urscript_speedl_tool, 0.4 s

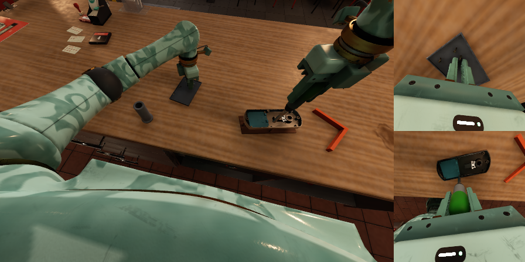R 266 268 217, 0 100 0, 100 0 6, 35. L -31 463 443, 0 100 0, 32 0 -95, 10. Base. Camera 482, 0 91 41, 100 0 0

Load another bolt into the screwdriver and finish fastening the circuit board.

speedl(in_tool([0.002, 0.000, -0.014, 0.00, 0.00, 0.00]), a=5) # right
rq_move(197) # right
speedl(in_tool([0.001, -0.001, 0.008, 0.00, 0.00, 0.00]), a=5) # left
rq_move(232) # left
set_base([0.000, 0.000, 0.000])
